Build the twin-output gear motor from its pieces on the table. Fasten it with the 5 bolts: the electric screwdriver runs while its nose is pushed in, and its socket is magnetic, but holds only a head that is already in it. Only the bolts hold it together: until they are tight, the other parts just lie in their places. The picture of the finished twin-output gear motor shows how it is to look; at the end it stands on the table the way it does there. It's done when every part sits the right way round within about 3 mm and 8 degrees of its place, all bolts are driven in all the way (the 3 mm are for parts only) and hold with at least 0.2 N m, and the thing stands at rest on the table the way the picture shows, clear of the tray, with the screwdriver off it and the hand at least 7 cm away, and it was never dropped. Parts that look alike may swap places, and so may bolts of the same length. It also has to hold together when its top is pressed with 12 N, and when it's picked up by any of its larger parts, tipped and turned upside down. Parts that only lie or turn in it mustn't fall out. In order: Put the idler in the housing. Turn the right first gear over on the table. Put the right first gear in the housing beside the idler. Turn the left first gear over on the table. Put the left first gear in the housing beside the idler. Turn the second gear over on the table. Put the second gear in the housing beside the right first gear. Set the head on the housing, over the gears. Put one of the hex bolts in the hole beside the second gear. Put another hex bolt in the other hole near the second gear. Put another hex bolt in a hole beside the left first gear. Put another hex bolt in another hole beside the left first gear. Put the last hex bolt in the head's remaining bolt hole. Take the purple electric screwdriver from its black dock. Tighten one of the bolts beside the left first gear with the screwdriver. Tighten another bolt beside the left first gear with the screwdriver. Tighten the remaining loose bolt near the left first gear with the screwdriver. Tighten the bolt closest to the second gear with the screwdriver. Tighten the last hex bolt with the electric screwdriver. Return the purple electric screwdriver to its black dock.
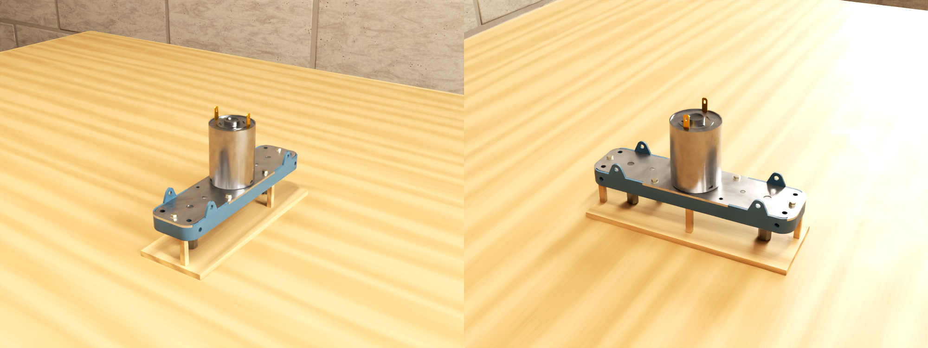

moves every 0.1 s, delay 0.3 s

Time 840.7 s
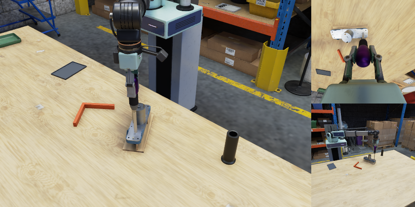C536 R483625443502600499482500402034e483571468

hold
hold
hold
hold
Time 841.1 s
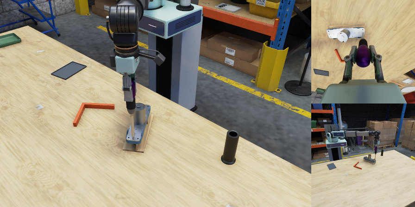C536 R482625441502600499483500402034e482571467

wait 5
R500500500
R500502500
R500504500
R500506500
R500507500
R500507500
R500507500
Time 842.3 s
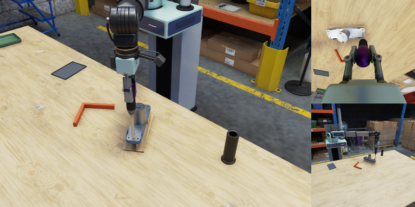C536 R482626441502600499482500402034e482572467

hold
hold
hold
R500505500
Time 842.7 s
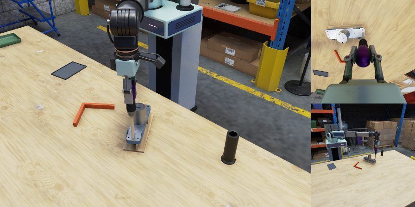C536 R482628441502600499482499402034e482574467

hold
hold
R500505500
R500506500
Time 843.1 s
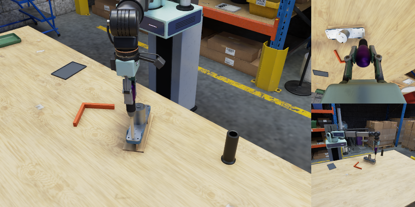C536 R482628441502600499482499402034e482574467

hold
hold
hold
hold
